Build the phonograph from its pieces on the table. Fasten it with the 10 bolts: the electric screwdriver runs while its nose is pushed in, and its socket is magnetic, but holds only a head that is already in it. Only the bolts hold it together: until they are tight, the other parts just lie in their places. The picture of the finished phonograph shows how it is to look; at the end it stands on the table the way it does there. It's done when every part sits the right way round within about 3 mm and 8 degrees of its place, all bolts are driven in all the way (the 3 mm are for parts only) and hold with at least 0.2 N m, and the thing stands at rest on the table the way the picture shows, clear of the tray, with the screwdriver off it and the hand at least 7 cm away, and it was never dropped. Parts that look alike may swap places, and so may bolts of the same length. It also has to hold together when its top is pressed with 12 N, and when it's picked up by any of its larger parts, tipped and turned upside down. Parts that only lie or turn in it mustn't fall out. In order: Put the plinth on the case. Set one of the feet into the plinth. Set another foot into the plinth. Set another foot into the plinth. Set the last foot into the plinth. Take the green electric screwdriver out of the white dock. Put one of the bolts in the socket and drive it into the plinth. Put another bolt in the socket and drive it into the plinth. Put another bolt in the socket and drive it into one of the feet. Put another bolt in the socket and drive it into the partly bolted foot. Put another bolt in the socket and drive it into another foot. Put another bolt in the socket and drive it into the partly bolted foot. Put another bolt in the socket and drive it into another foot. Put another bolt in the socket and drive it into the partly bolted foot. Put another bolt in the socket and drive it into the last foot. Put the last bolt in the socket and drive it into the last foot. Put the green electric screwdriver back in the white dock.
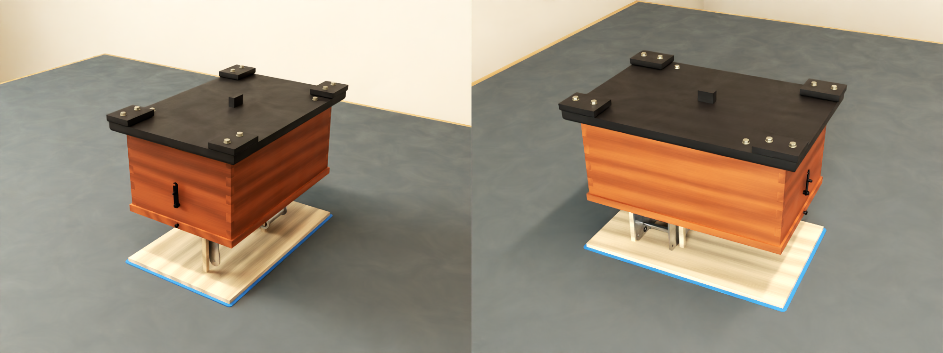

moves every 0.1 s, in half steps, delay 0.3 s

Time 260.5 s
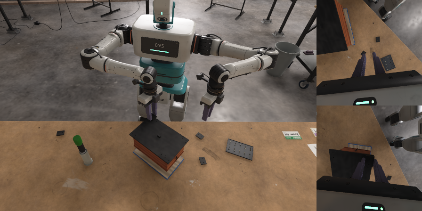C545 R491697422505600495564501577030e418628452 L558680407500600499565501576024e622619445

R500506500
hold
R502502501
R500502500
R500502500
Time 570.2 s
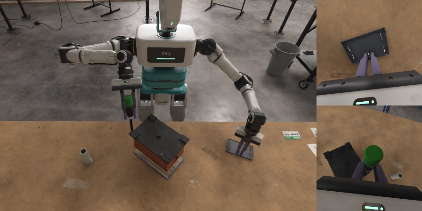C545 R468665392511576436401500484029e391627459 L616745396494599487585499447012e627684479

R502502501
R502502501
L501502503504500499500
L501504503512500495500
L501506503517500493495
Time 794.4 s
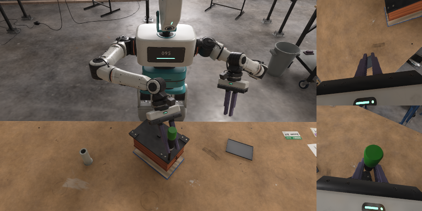C545 R514670355526575440408501461029e433629434 L586677409501590457429531564015e637657474

hold
hold
hold
hold
hold
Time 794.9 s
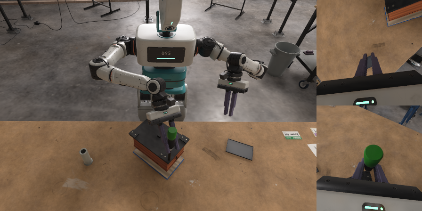C545 R514671355526575440408500460029e432629434 L586677409501590457429531564015e637657474

hold
hold
hold
R502512501
hold
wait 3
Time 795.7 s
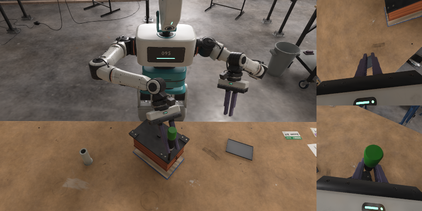C545 R514671355526575439408500461029e432629434 L586677409501590457429531564015e637657474

R501512498
hold
hold
hold
R500514500
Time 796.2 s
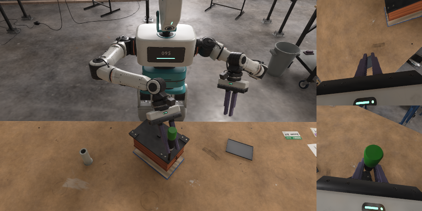C545 R514671355526575440408501461029e433629434 L586677409501590457429531564015e637657474

hold
hold
hold
hold
R501512498
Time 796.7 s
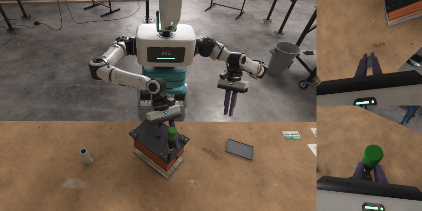C545 R514671355526575439408501461029e432629434 L586677409501590457429531564015e637657474

hold
hold
hold
hold
hold
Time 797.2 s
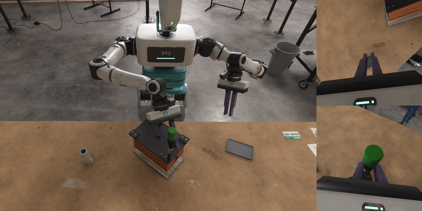C545 R514671355526575440408501461029e433629434 L586677409501590457429531564015e637657474

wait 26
R501508498
R501500498
R501492498
R498482499
R493466502
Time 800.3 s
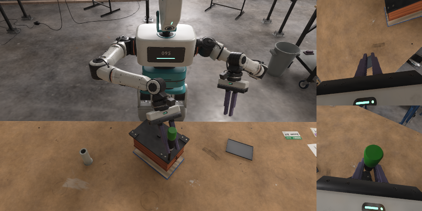C545 R514671355526575440408501461029e433629434 L586677409501590457429531564015e637657474

R477460505500504500500
R458474512502508501500
R434490515502512501500
R412500518502516501500
R403508519502518501500
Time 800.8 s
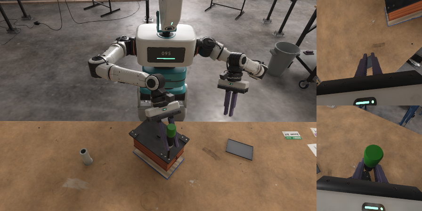C545 R512665356526576440408501462029e432626435 L586677409501590457429531564015e637657474

R401510521502520501500
R399514520504520501500
R396516521504520501500e438500537
R396518521502520501500
R398518522502520501500
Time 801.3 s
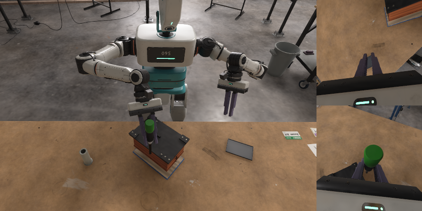C545 R490665360516576437403501476029e415626441 L586677409501590457429531564015e637657474

R398520522502520501500
R398522522502520501500
R398522524499518502500
R398522524499520502500
R398522522500520500500
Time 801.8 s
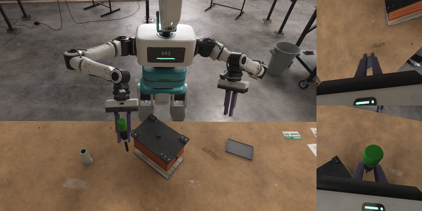C545 R462670365504577437400501495029e398629451 L586677409501590457429531564015e637657474

R399520520498520499500
R398520522497520501500
R398520524499520502500
R400520522499518502500
R403520519497518501500e475508551
